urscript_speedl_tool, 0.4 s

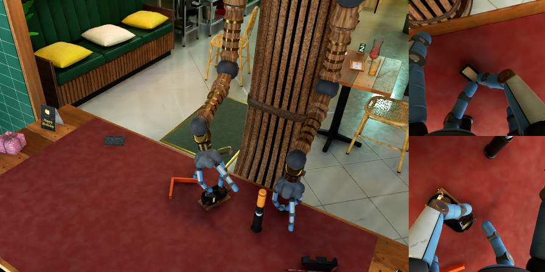R 92 1133 1200, 27 90 -33, -78 1 -63, 36, tips 0 -28 179, 146 0 158, 0 28 178, -146 0 158. L 414 1235 1176, 0 100 -1, 100 0 5, 5, tips 0 13 177, 117 0 177, 1 -12 176, -118 0 176. Base. Camera 1267, 2 58 81, 100 -4 0

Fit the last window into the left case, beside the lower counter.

speedl(in_tool([0.000, 0.000, 0.000, 0.00, 0.00, 0.00]), a=5) # right
rq_move(208) # right
set_thumb([0.000, 0.000, 0.000]) # right
set_index([0.000, 0.000, 0.000]) # right
set_middle([0.000, 0.000, 0.000]) # right
set_ring([0.000, 0.000, 0.000]) # right
speedl(in_tool([0.001, 0.002, -0.037, 0.00, 0.00, 0.00]), a=5) # left
rq_move(255) # left
set_thumb([0.000, 0.000, 0.000]) # left
set_index([-0.005, 0.000, 0.002]) # left
set_middle([0.000, 0.000, 0.000]) # left
set_ring([0.005, 0.000, 0.003]) # left
set_base([0.000, 0.000, 0.000])
